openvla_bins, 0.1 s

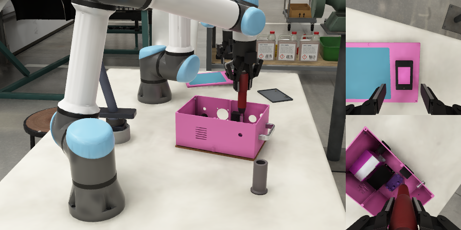R 231 -104 1511, 2 92 38, 93 -15 32, 37. L 278 -261 2189, 6 92 38, 99 -9 7, 66. Camera 690, -2 -92 -38

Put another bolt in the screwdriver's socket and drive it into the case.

128 130 129 128 128 128 82 128 128 128 128 128 128 197
